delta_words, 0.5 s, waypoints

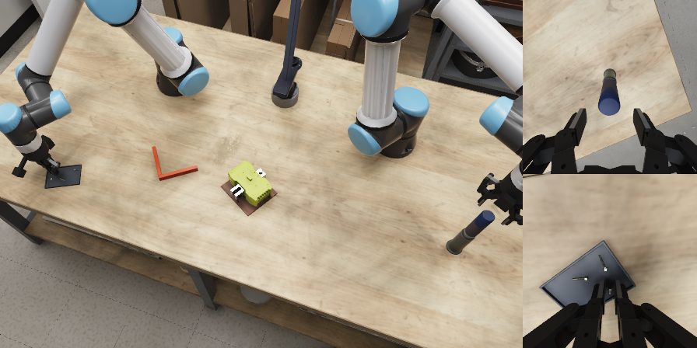R -709 1187 720, 0 100 0, -89 0 46, 12. L 574 955 453, 0 100 0, 65 0 -76, 62. Camera 1221, -1 86 51, 100 1 0

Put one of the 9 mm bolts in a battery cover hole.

R down 7 close 3 L right 0
